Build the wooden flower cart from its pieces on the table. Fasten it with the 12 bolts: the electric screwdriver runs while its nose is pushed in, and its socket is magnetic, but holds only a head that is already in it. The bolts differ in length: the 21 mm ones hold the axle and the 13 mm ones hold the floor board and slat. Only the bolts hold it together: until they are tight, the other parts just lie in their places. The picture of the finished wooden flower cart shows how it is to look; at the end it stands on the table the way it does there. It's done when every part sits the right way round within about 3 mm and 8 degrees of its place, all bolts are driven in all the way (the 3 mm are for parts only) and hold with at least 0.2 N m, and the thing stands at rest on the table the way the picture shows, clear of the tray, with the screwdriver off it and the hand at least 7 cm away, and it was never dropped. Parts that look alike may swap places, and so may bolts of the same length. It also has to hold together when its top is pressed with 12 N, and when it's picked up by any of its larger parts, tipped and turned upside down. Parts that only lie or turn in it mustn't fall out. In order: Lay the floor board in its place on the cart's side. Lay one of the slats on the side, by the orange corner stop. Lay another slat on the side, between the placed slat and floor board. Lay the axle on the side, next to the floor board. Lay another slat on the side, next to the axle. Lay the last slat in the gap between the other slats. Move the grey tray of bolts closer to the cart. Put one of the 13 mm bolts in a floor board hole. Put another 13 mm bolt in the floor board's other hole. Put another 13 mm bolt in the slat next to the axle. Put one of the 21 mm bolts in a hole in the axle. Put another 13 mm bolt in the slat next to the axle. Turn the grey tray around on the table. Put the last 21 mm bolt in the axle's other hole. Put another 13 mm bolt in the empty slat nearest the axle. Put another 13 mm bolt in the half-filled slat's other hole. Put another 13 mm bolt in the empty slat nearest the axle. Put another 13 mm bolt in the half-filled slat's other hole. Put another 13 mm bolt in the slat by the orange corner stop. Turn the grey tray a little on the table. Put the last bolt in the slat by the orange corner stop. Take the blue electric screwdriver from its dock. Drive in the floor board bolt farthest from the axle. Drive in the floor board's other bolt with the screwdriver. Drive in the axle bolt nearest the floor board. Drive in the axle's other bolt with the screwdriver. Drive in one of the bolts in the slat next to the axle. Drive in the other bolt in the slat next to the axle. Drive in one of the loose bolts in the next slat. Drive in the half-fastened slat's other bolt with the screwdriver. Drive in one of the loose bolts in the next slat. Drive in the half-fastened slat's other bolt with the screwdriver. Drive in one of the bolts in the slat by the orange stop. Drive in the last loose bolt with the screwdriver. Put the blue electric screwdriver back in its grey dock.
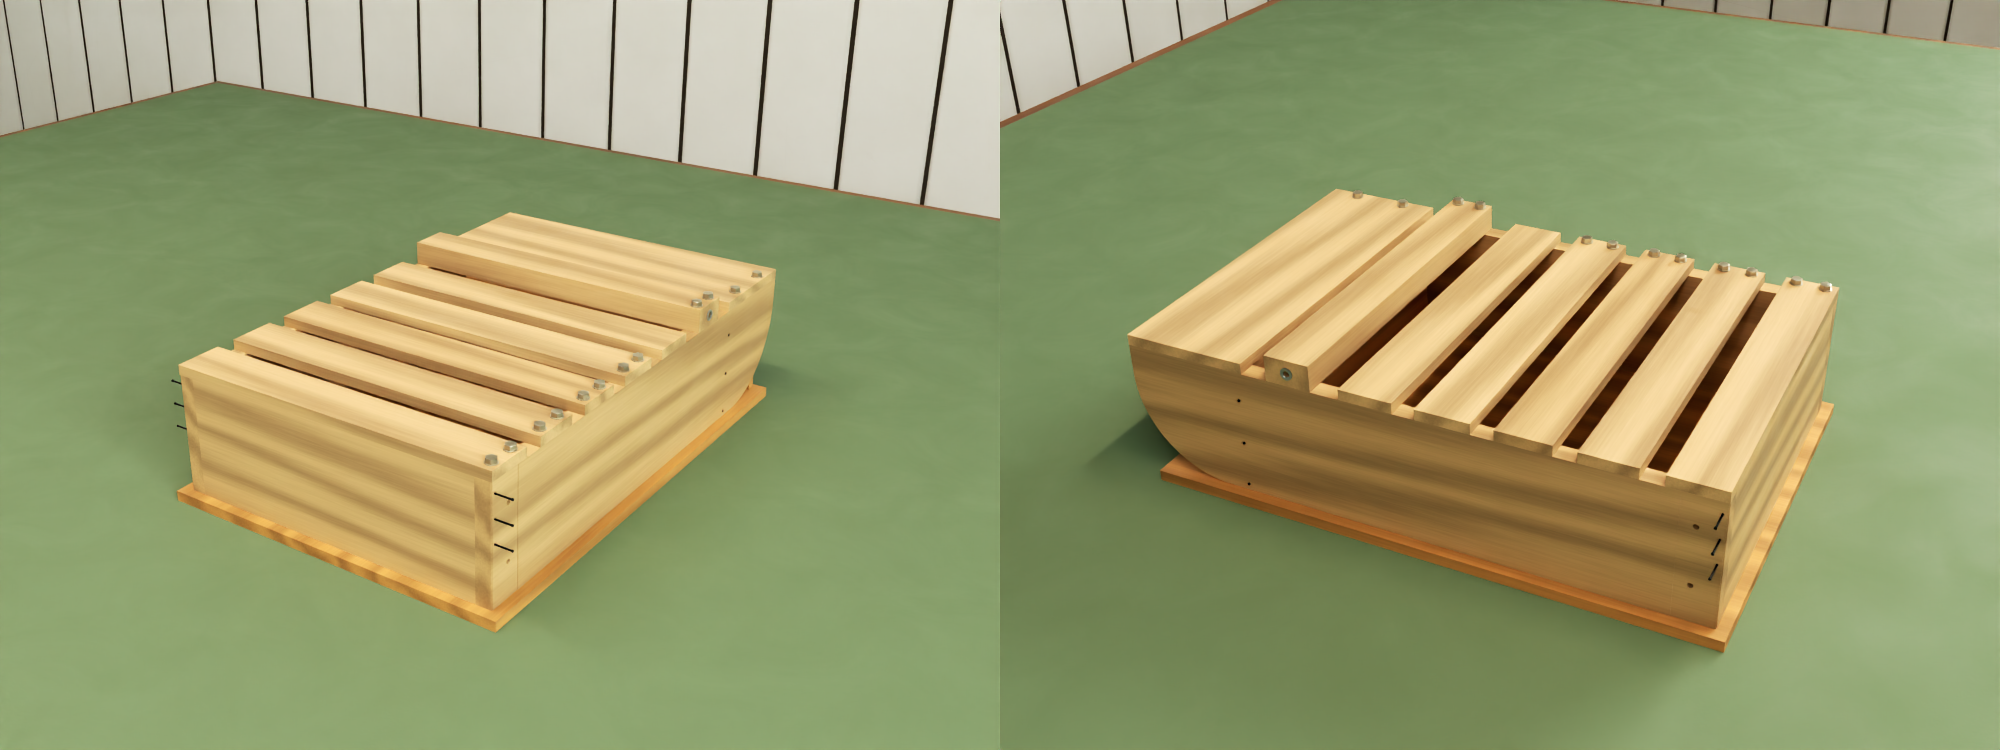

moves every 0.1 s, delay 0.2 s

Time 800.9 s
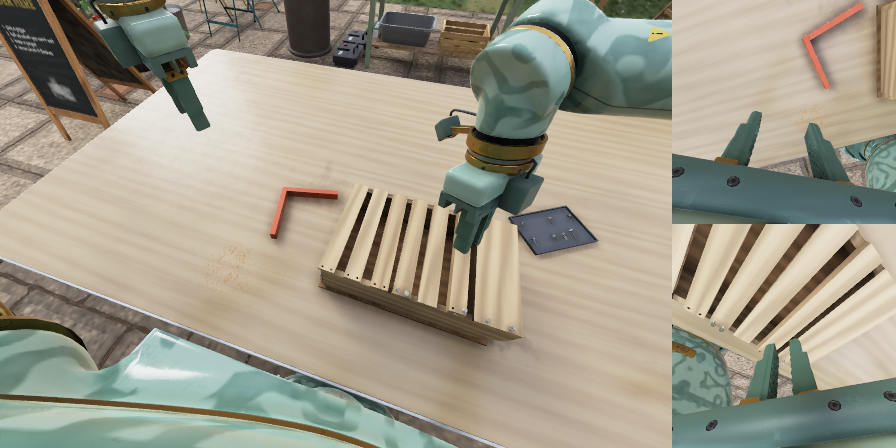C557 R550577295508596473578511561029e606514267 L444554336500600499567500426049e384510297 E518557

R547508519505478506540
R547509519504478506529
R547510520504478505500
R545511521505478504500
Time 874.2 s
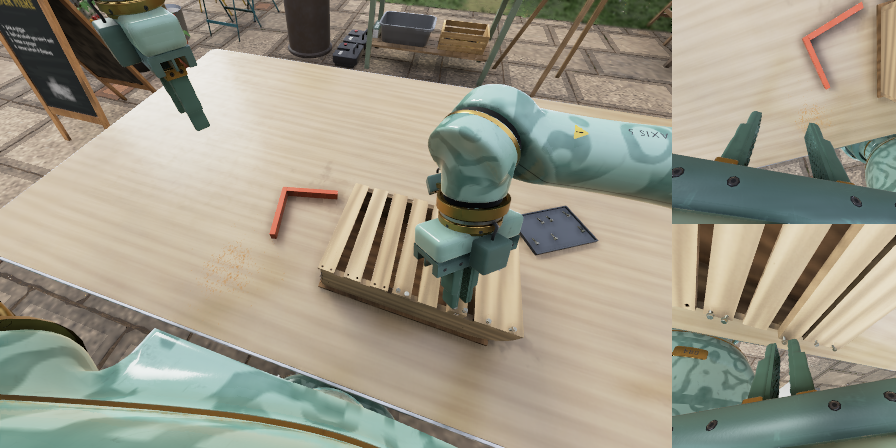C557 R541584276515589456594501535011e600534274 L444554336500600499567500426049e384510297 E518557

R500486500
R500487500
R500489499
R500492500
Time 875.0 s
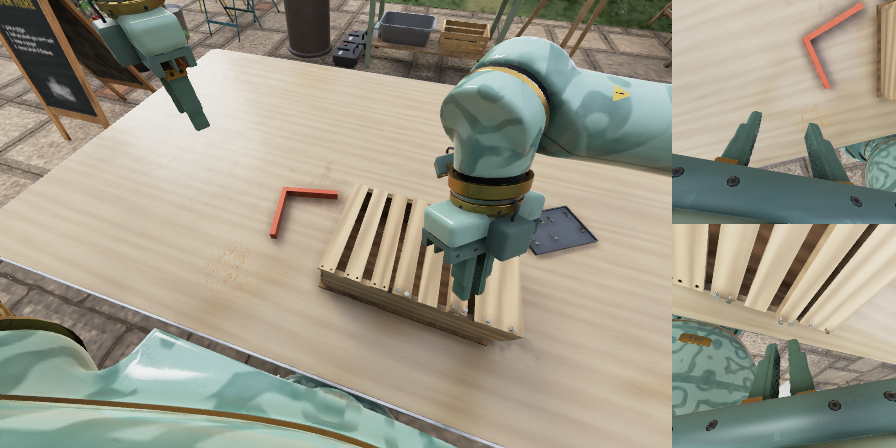C557 R541576276515589456594501534011e600529274 L444554336500600499567500426049e384510297 E518557

hold
hold
hold
hold
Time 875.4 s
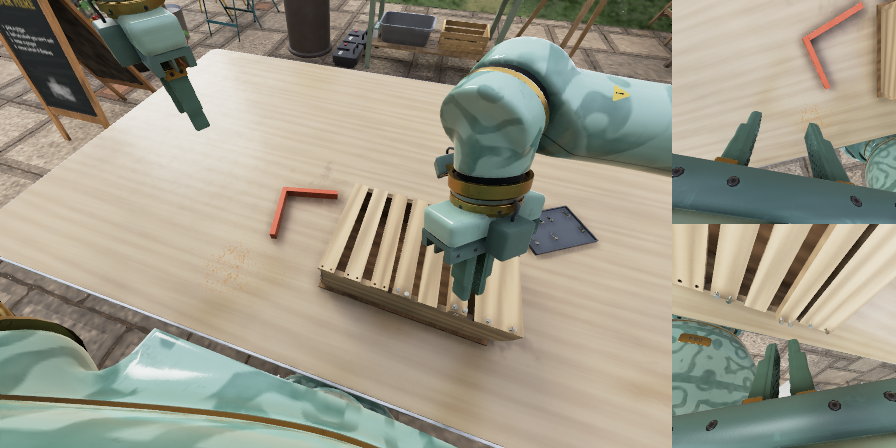C557 R541576276515589456594501534011e600529274 L444554336500600499567500426049e384510297 E518557

hold
hold
hold
hold
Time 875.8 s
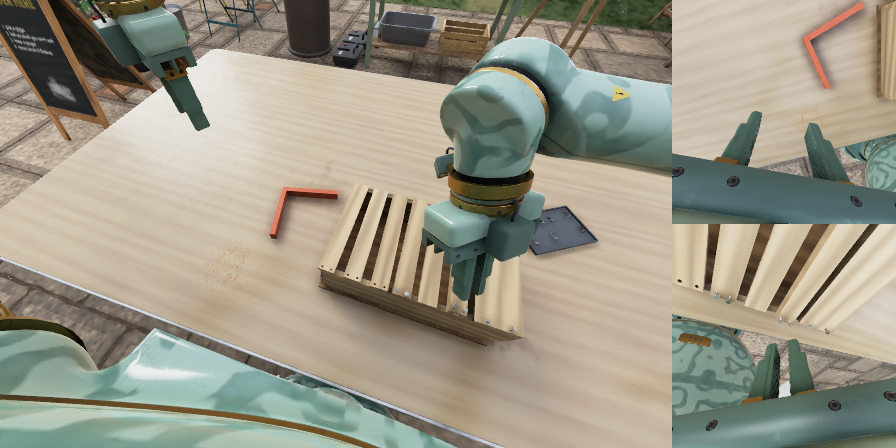C557 R541577276515589456594501534011e600529274 L444554336500600499567500426049e384510297 E518557

hold
hold
hold
hold
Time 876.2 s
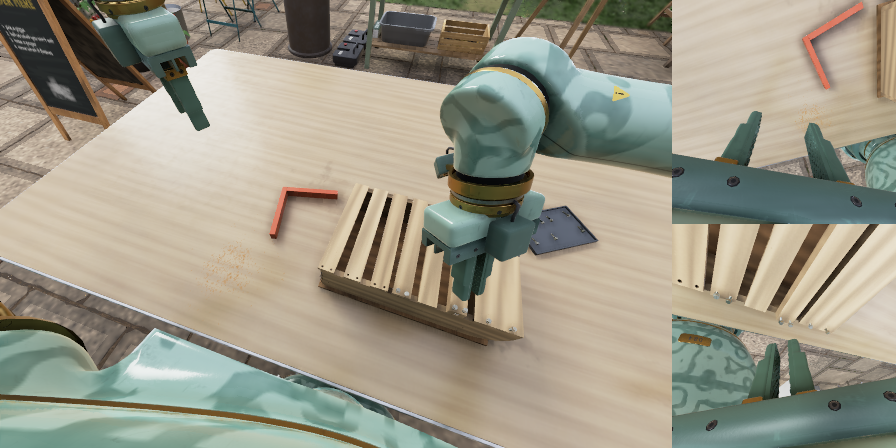C557 R541577276515589456594501534011e600529274 L444554336500600499567500426049e384510297 E518557

hold
hold
hold
hold
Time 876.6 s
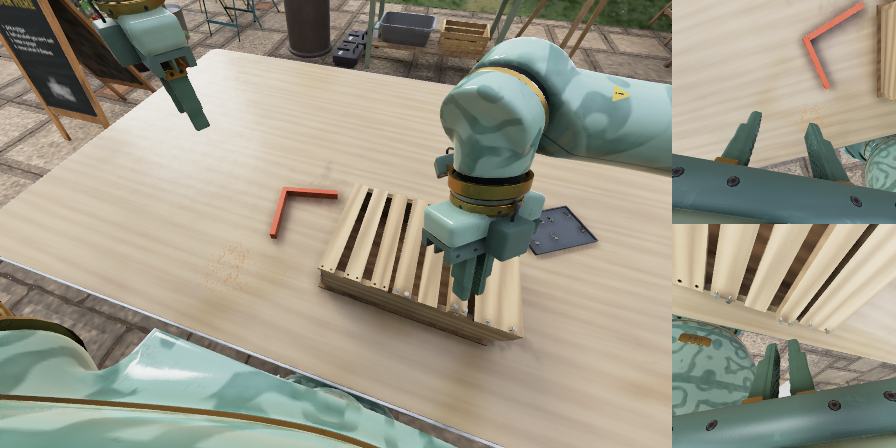C557 R541577276515589456594501534011e600529274 L444554336500600499567500426049e384510297 E518557

hold
hold
hold
hold
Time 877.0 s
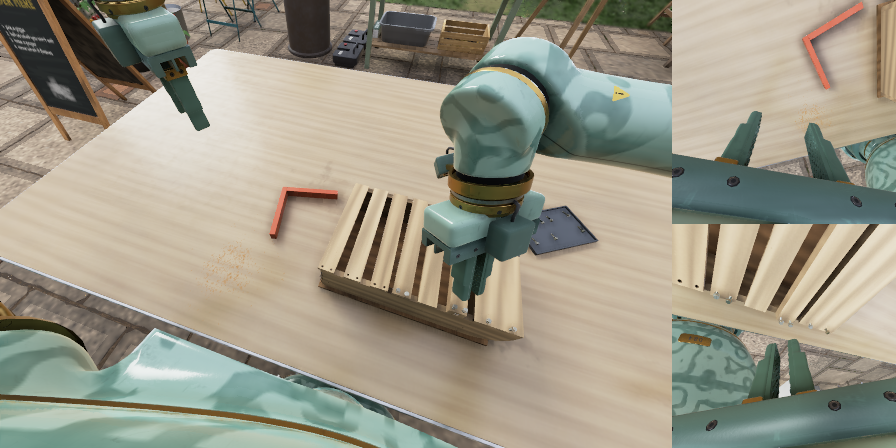C557 R541577276515589456594501534011e600529274 L444554336500600499567500426049e384510297 E518557

hold
hold
hold
hold
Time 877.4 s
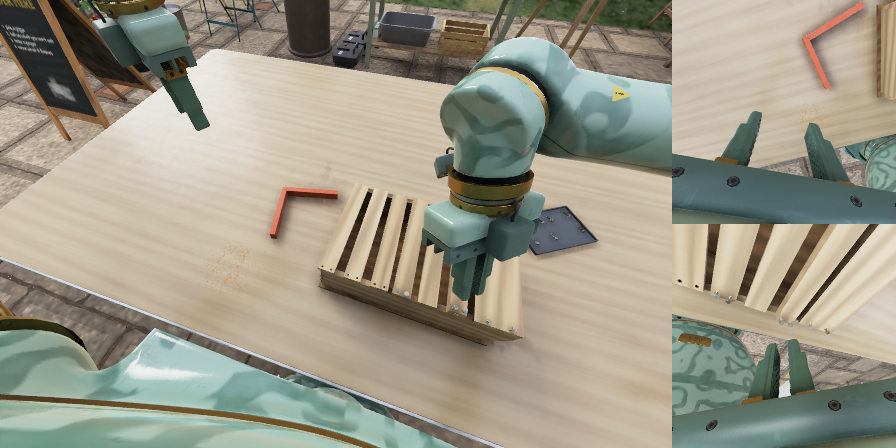C557 R541577276515589456594501534011e600529274 L444554336500600499567500426049e384510297 E518557

hold
hold
hold
hold
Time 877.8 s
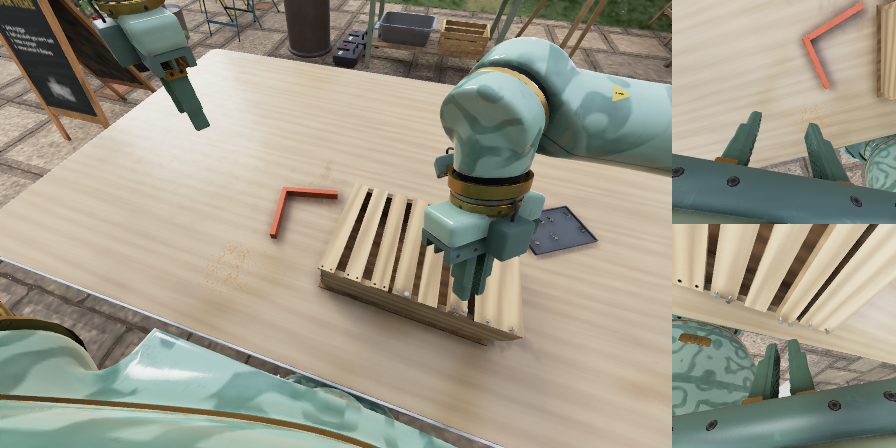C557 R541577276515589456594501534011e600529274 L444554336500600499567500426049e384510297 E518557

hold
hold
hold
hold
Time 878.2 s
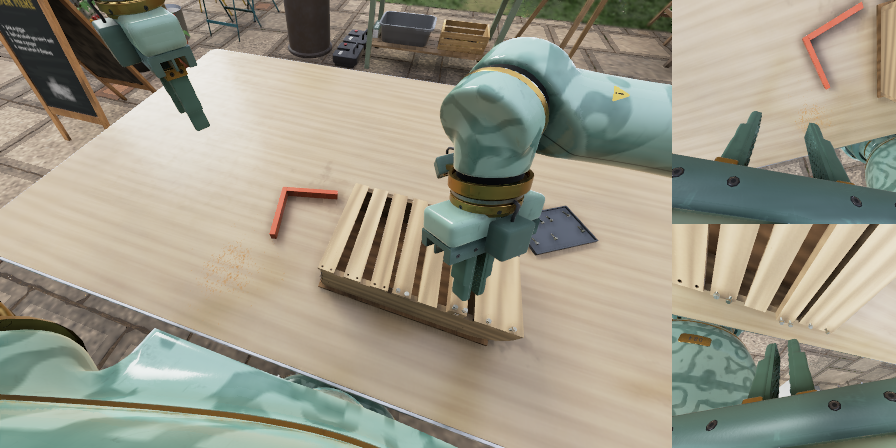C557 R541577276515589456594501534011e600529274 L444554336500600499567500426049e384510297 E518557

hold
hold
hold
hold
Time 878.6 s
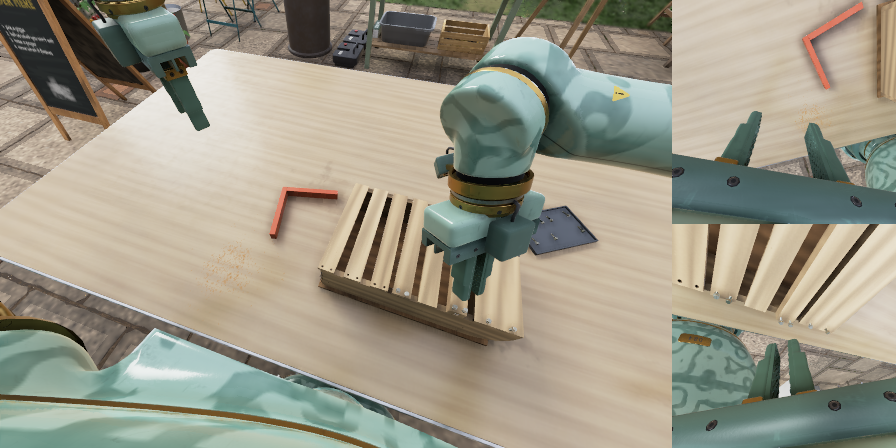C557 R541577276515589456594501534011e600529274 L444554336500600499567500426049e384510297 E518557

hold
hold
hold
hold
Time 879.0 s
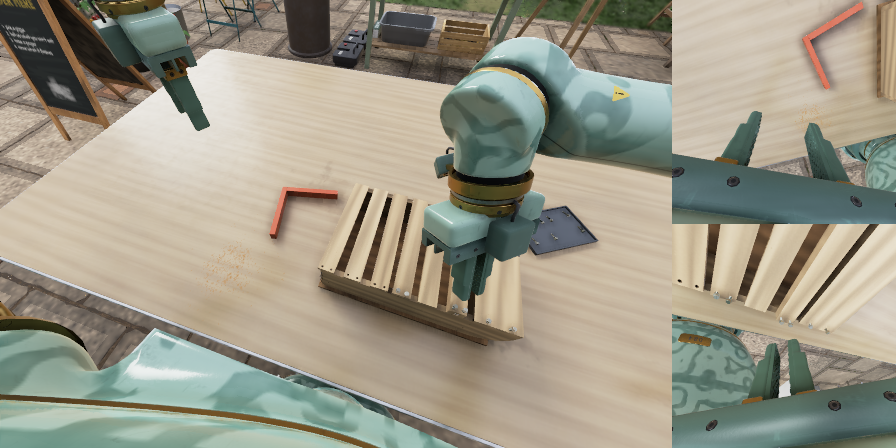C557 R541577276515589456594501534011e600529274 L444554336500600499567500426049e384510297 E518557

hold
hold
hold
hold
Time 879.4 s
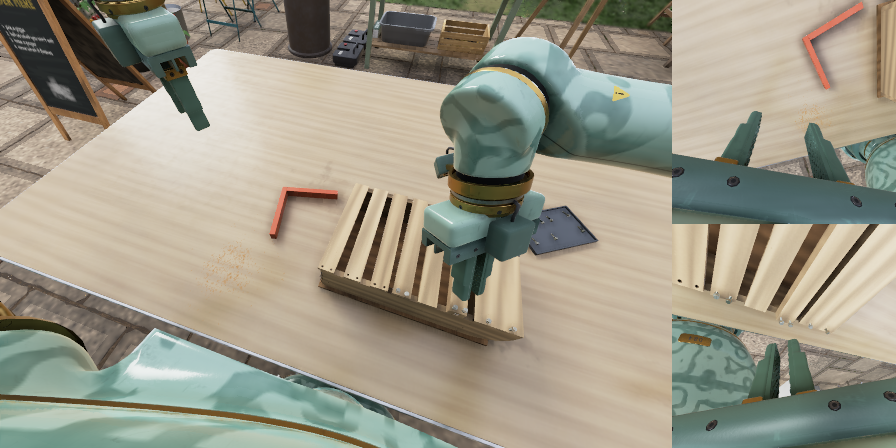C557 R541577276515589456594501534011e600529274 L444554336500600499567500426049e384510297 E518557

hold
hold
hold
hold
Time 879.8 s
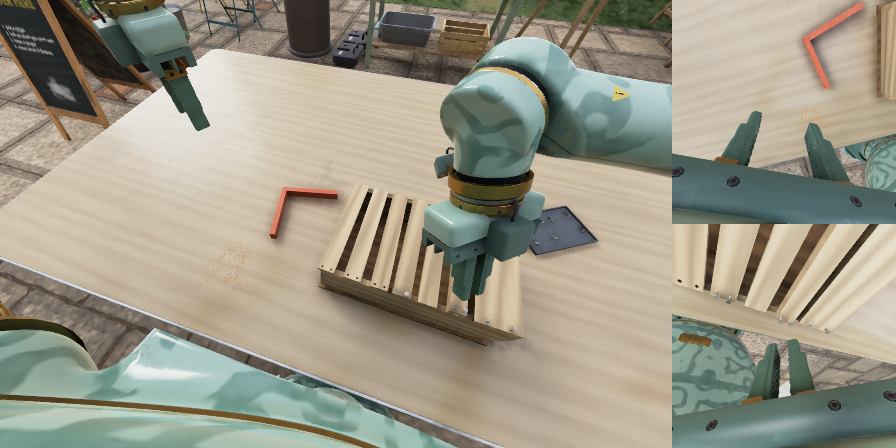C557 R541577276515589456594501534011e600529274 L444554336500600499567500426049e384510297 E518557

hold
hold
hold
hold
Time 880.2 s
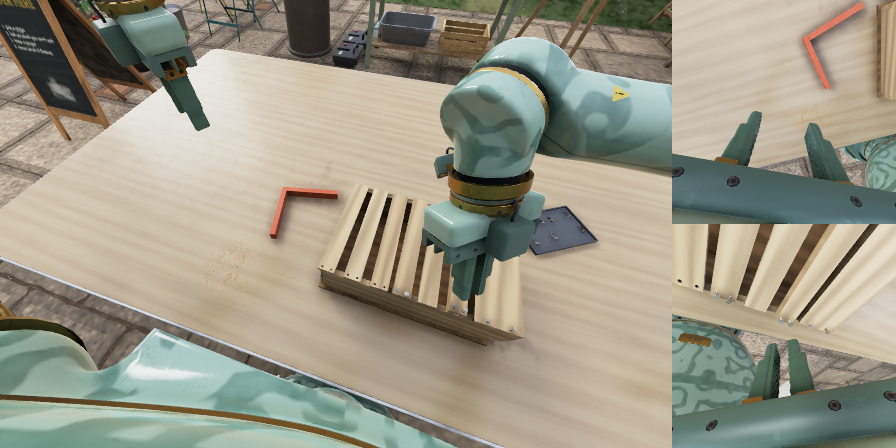C557 R541577276515589456594501534011e600529274 L444554336500600499567500426049e384510297 E518557

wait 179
R501498500501500500500
R502495501502500500500
R509495504505501501500
R518496509510501501500
R529499515516502502500
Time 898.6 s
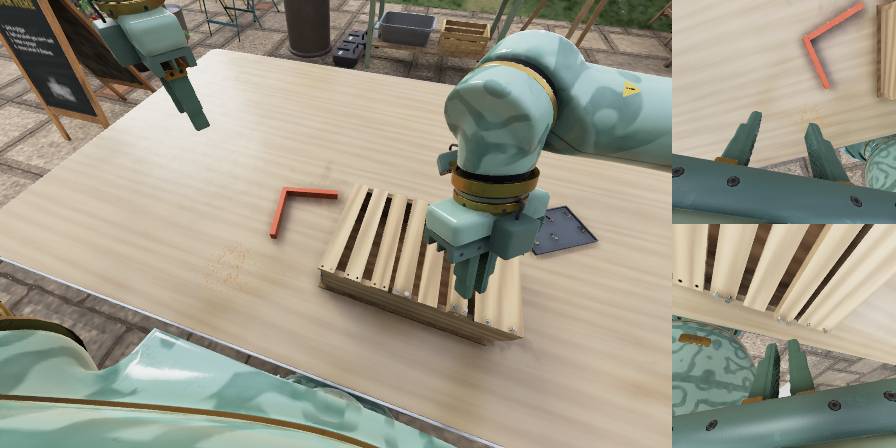C557 R542575277514590459594500534011e602528273 L444554336500600499567500426049e384510297 E518557

R538501519521502502500
R544505522524503503500
R545510526526503503500
R546513526526503504500
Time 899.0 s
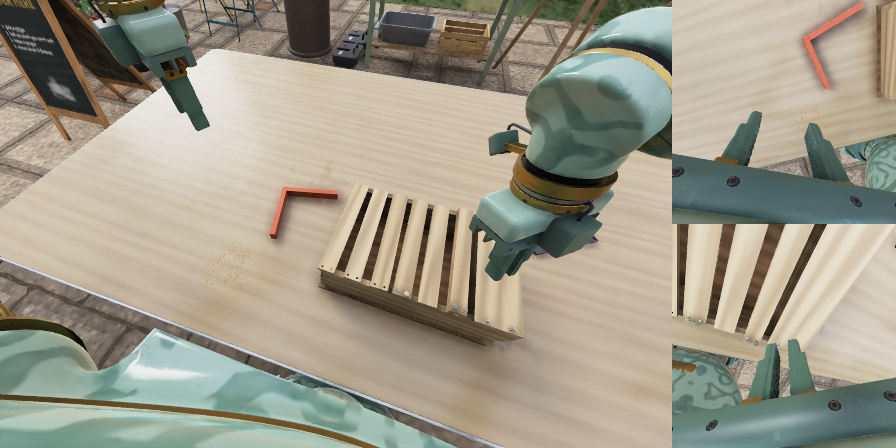C557 R558576285510599487595495530011e616526258 L444554335500600499567500426049e384510297 E518557

R547515525526503504500
R547516524526503505500
R545517523526503505500
R544518523526503505500
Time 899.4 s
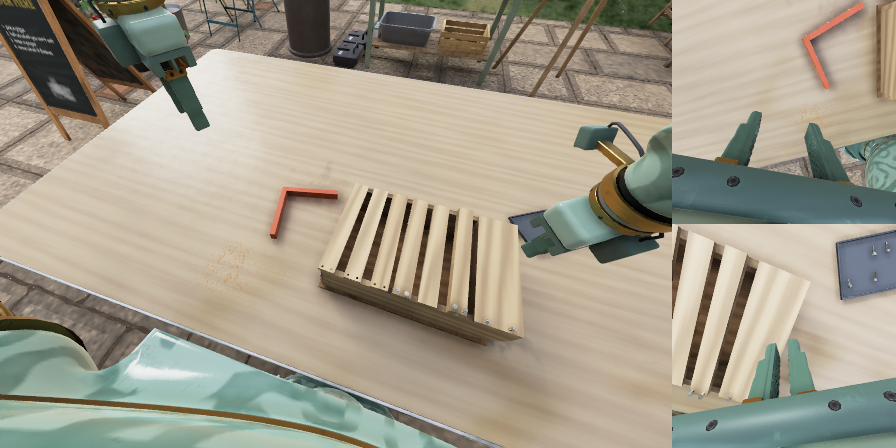C557 R578582296503597524597491523011e629534234 L444554335500600499567499426049e384510297 E518557

R543518524525503506500
R543518524525503507500
R543519523524502507500
R541521521523502507500
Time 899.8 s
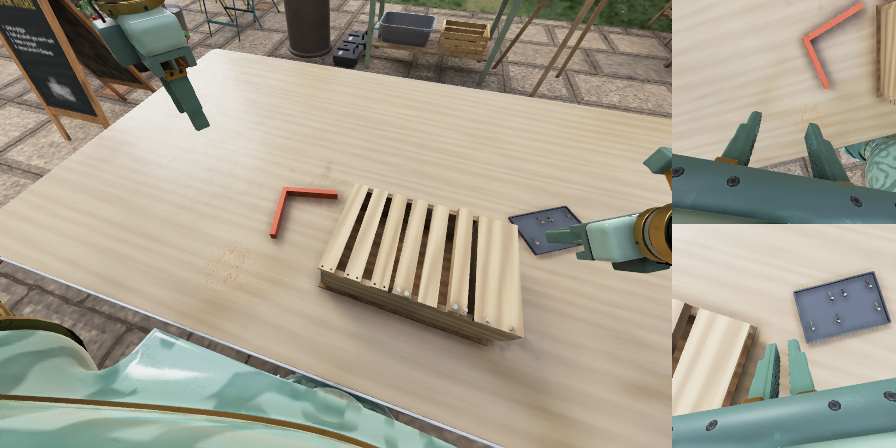C557 R596590307497582557599493516011e633540212 L444554336500600499567500426049e384510297 E518557

R538524519522502507500
R531523515518501505500
R523520511513501504500
R513516508508501503500
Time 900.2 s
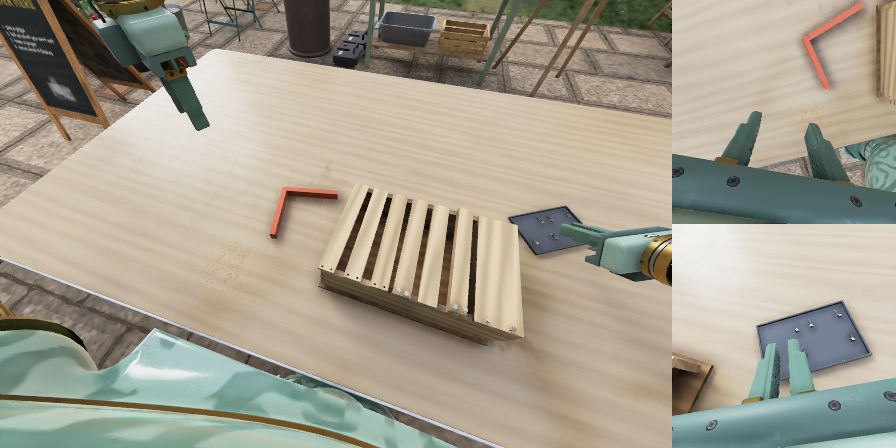C557 R612599315492561579599498512011e632543205 L444554336500600499567500426049e384510297 E518557

R505511504504500502500
R501505501
hold
hold
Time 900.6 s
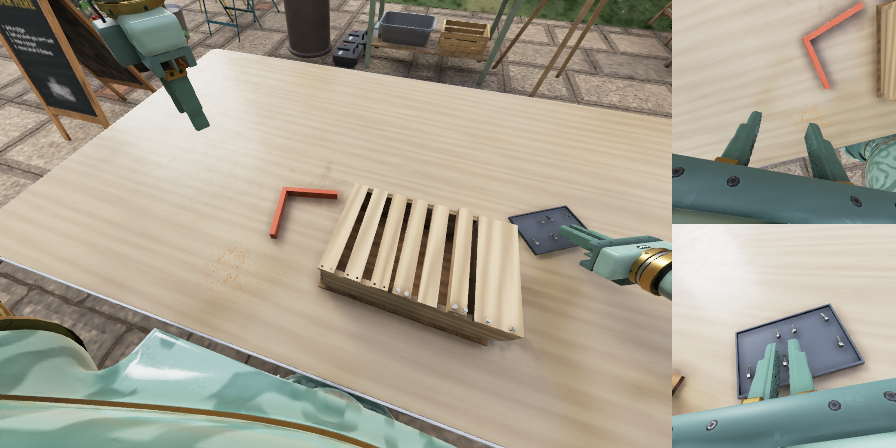C557 R615604317490555583599500512011e632546205 L444554336500600499567500426049e384510297 E518557

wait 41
R500500499
R500502499501501500500
R499504499
R497507500500501500500
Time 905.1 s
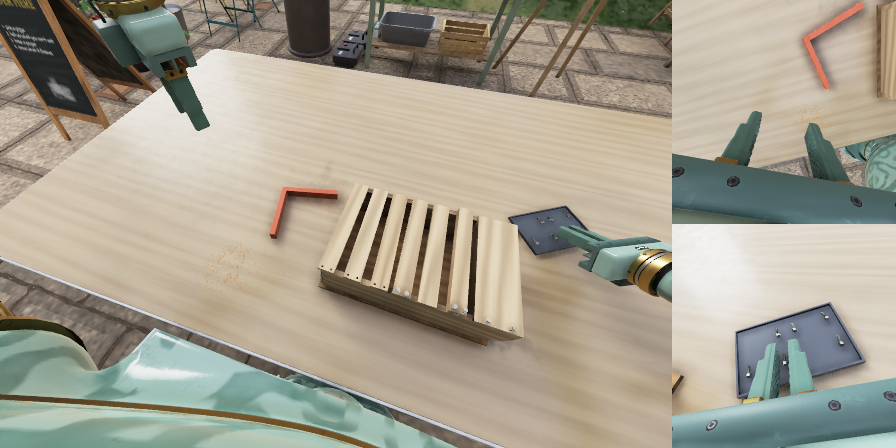C557 R616605317490554583599500511011e632546205 L444554336500600499567500426049e384510297 E518557

R497508500
R498507500
R499505500
hold
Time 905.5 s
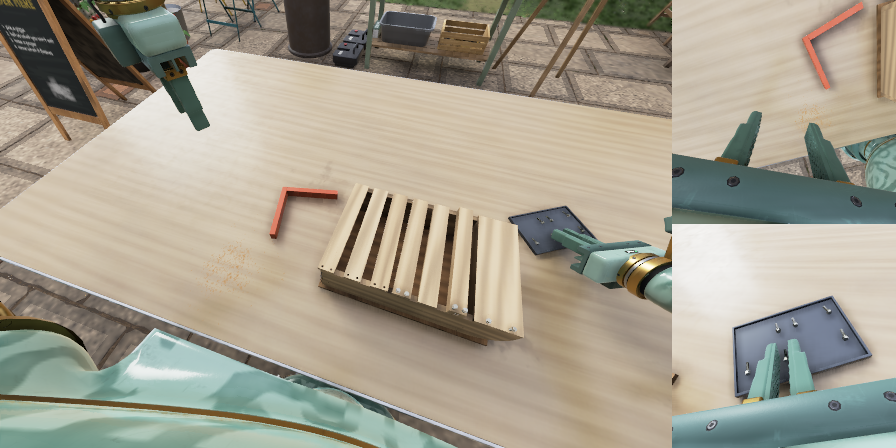C557 R614608317491555583599500511011e631548206 L444554336500600499567500426049e384510297 E518557

R500501499
hold
R500500499
hold
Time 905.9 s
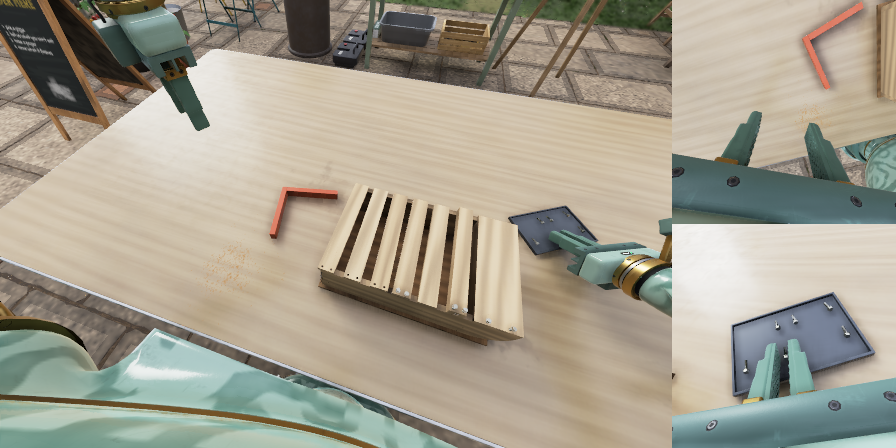C557 R614609317491554583599500511011e631549206 L444554336500600499567500426049e384510297 E518557

R500500500500500500496
hold
hold
R500499499500500500497
hold
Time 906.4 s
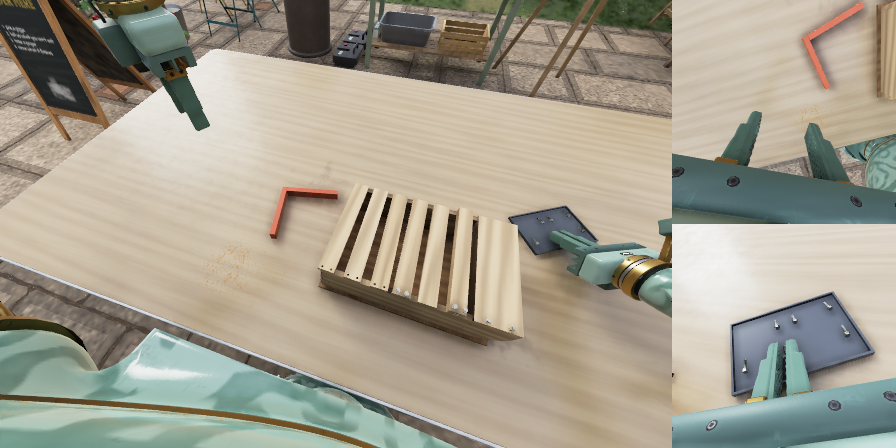C557 R615609317491555583599500511007e631549206 L444554336500600499567500426049e384510297 E518557

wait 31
R499498500
R499495500
R499490501
R497486505498501499500
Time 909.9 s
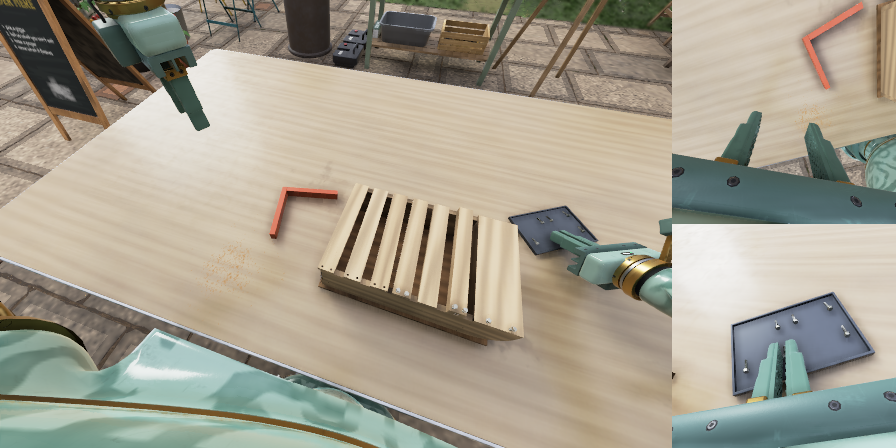C557 R614608317491555583599500511006e631549206 L444554336500600499567500426049e384510297 E518557

R492482511495500499500
R485479519492500498500
R479478524488500498500
R473478527484499497500
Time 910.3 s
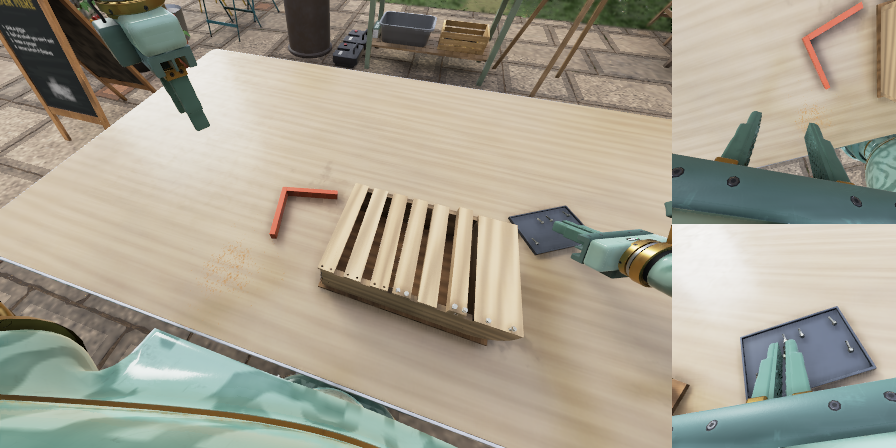C557 R611601322493560580599499510006e632547211 L444554336500600499567500426049e384510297 E518557

R469478525482499497500
R465478518480500497500
R461479510479500496500
R455480504478499496500
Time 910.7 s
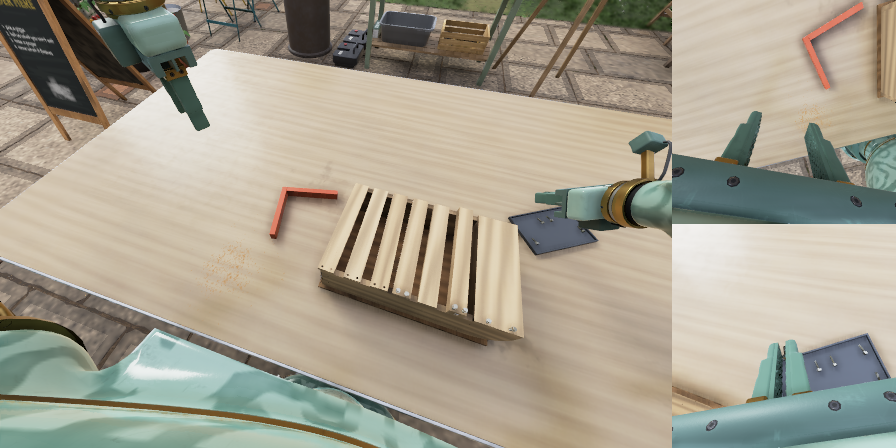C557 R598592332495579561599498511006e629545231 L444554336500600499567500426049e384510297 E518557

R452482499478499496500
R450484494479500497500
R451488488479500497500
R452492481480499497500
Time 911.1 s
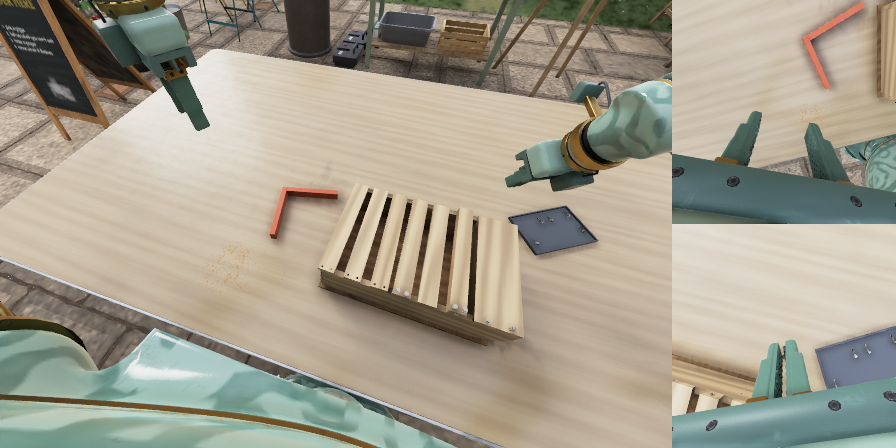C557 R578584332499594534599496514006e620536254 L444554336500600499567500426049e384510297 E518557

R453494476482499497500
R454496473483500498500
R455497471483500498500
R456498468484500498500
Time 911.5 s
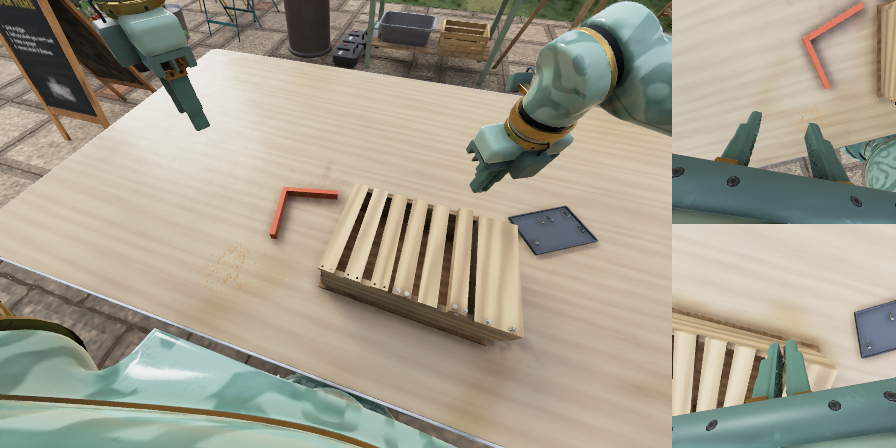C557 R558582323503600507599496516006e608529268 L444554335500600499567500426049e384510297 E518557

R457498466485499499500
R458499465486499499500
R460500464486500499500
R462501463487500499500
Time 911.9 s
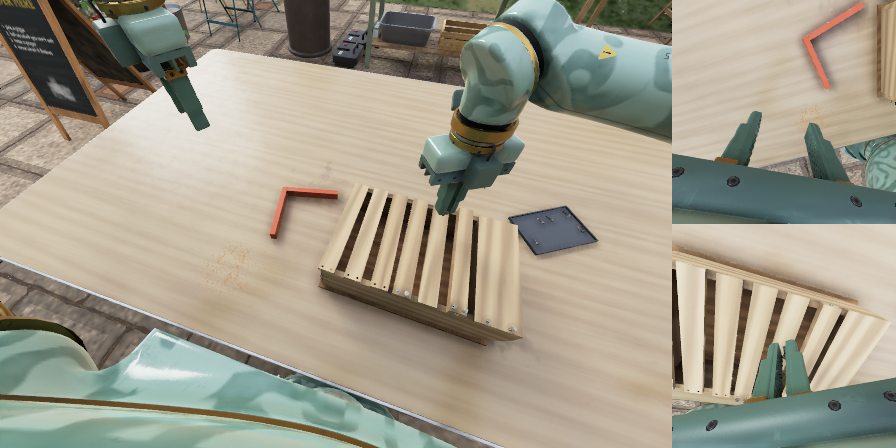C557 R539581309506599485598497518006e597527277 L444554335500600499567500426049e384510297 E518557

R465501462488500500500
R467502463489500500500e479516510
R471505467491500500500
R479509474493500500500
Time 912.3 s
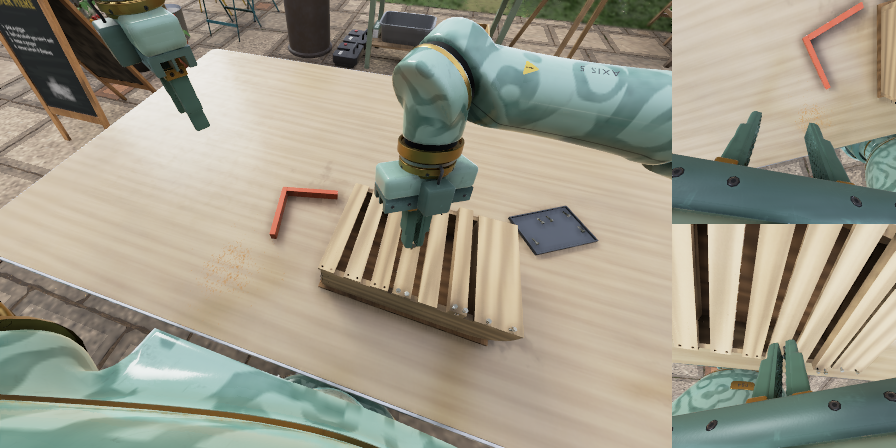C557 R524581293508594468598498518006e587531282 L444554336500600499567500426049e384509297 E518557

R487512482495500500500
R493512490
R497510495
R499507498
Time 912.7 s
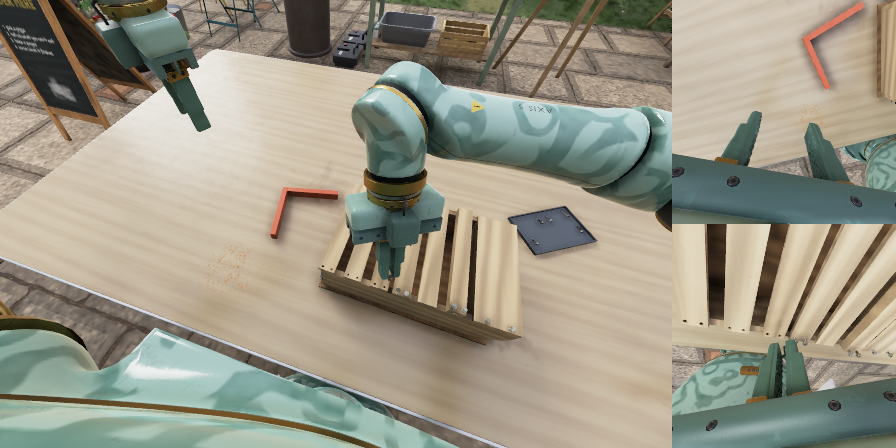C557 R517587285508592461598499519006e582538284 L444554336500600499567500426049e384510298 E518557

R500505500
hold
R500500500
hold
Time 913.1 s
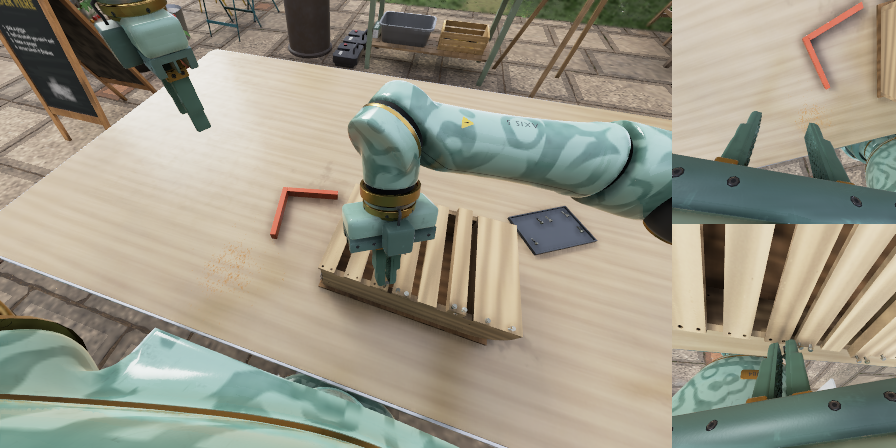C557 R517589284508592461598499518006e582539284 L444554336500600499567500426049e384510298 E518557

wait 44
R500501500
R500503501
R499503501
R499502500
R500502499
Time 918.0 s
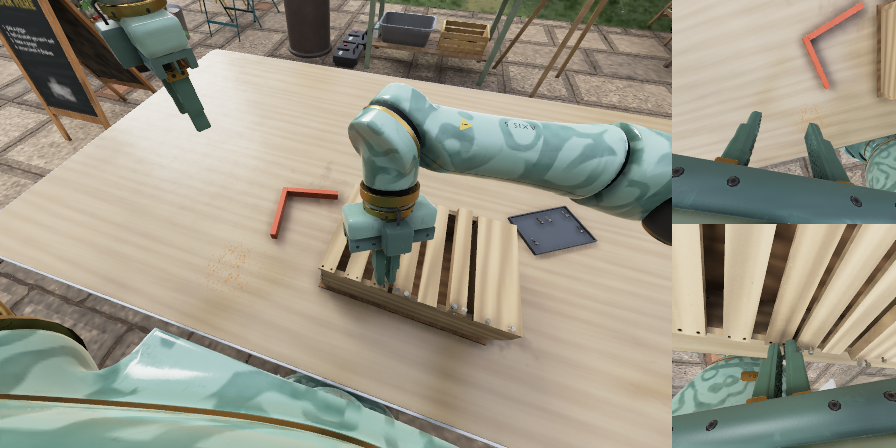C557 R517590285508592461598499518006e582540284 L444554336500600499567500426049e384510298 E518557

hold
R500501498
hold
R500500498
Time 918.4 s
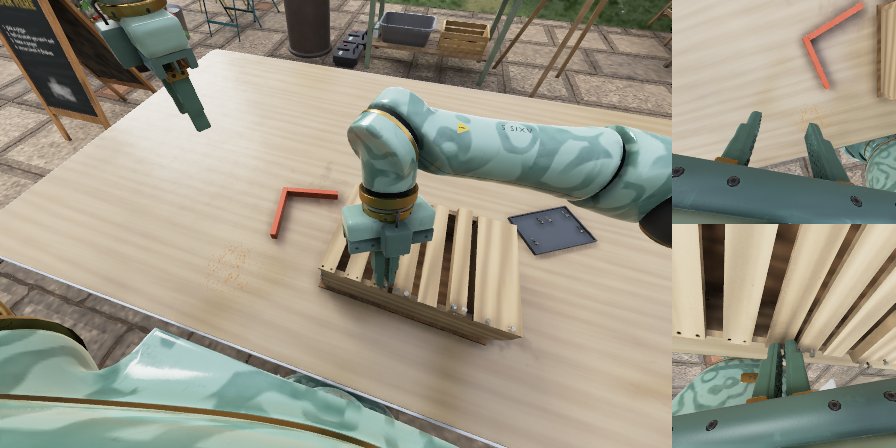C557 R517591285508592461598499518006e582540284 L444554336500600499567500426049e384510298 E518557

hold
hold
R501500499
R500500499
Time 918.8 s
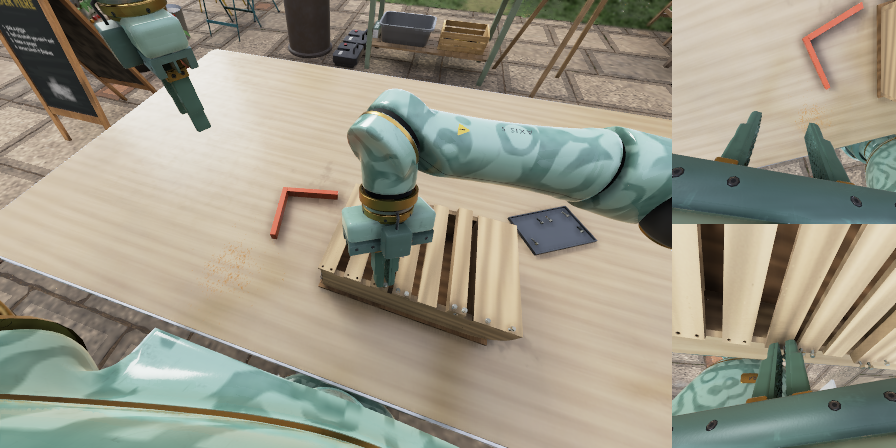C557 R517591284508592461598499518006e582540284 L444554336500600499567500426049e384510297 E518557

hold
R499501500
R500501499
R501501499
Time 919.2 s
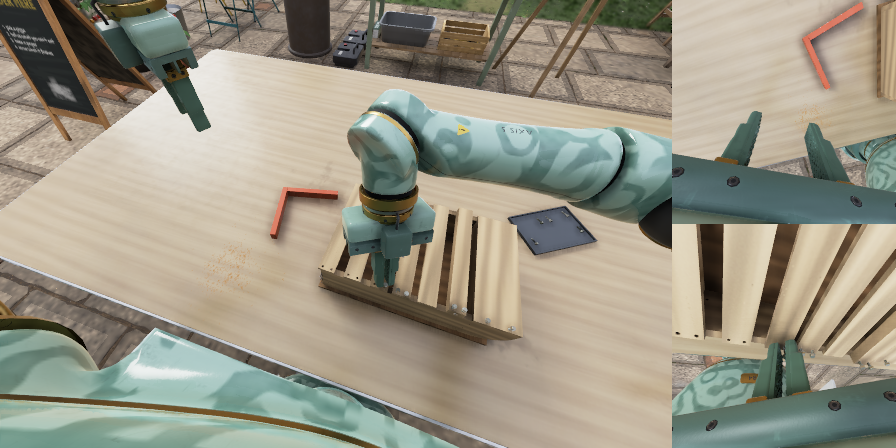C557 R517591285508592461598499518006e582540284 L444554336500600499567500426049e384510297 E518557

hold
hold
hold
hold
